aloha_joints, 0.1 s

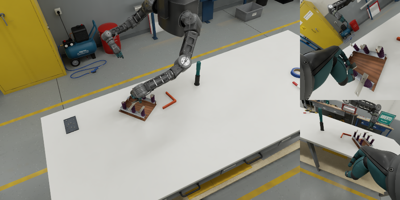R joints 12 45 -16 102 87 -91 -48, 407 -253 170, -30 9 -95, 22 98 2, 8, tips 15 31 124, 16 64 126, 6 44 74, -10 40 66. L joints 55 34 -44 49 91 -91 -94, 608 313 178, 1 -2 -100, 13 99 -2, 5, tips 18 -32 107, 18 -60 108, 7 -45 63, -10 -43 56. Torso joints 426. Base. Camera 1128 1335 1340, -36 -60 -71, -81 58 -8
[0.965, 0.601, -0.760, 0.856, 1.592, -1.584, -1.643, 0.05, 0.018, -0.032, 0.107, 0.018, -0.060, 0.108, 0.007, -0.045, 0.063, -0.010, -0.043, 0.056, 0.214, 0.778, -0.275, 1.776, 1.525, -1.580, -0.845, 0.08, 0.015, 0.031, 0.124, 0.016, 0.064, 0.126, 0.006, 0.044, 0.074, -0.010, 0.040, 0.066, 0.426, 0.000, 0.000, 0.000]

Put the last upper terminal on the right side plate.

[0.972, 0.549, -0.749, 0.841, 1.553, -1.461, -1.495, 0.00, 0.018, -0.036, 0.104, 0.019, -0.053, 0.105, 0.007, -0.045, 0.062, -0.010, -0.042, 0.056, 0.214, 0.778, -0.275, 1.776, 1.525, -1.580, -0.845, 0.08, 0.016, 0.031, 0.124, 0.016, 0.064, 0.126, 0.006, 0.044, 0.074, -0.010, 0.040, 0.066, 0.426, 0.000, 0.000, 0.000]
